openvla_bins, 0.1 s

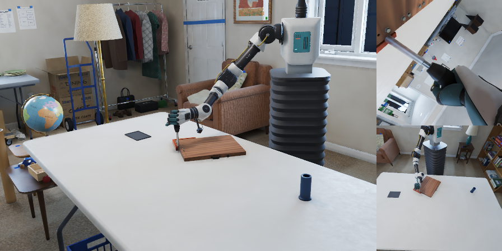R -124 -26 1935, -99 4 15, -14 27 -95, 0, tips 35 64 103, 20 38 68, 6 37 67, -9 34 62, -23 34 57. Base. Camera 692, -4 -96 -29

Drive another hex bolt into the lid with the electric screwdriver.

129 128 128 128 128 128 0 128 128 128 128 128 128 128 128 128 128 128 128 128 128 128 128 128 128
